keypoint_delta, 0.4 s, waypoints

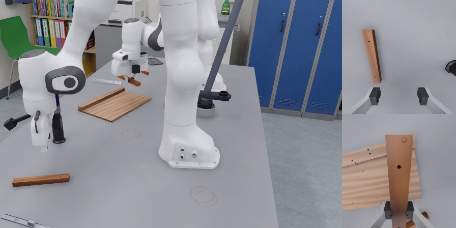R -174 527 1452, -3 100 -1, 70 3 71, 22. L -370 527 850, 0 100 0, -22 0 98, 60. Camera 632, 2 44 90, 100 -5 0

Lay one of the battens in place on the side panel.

R502540499527501513489499488 L500500500
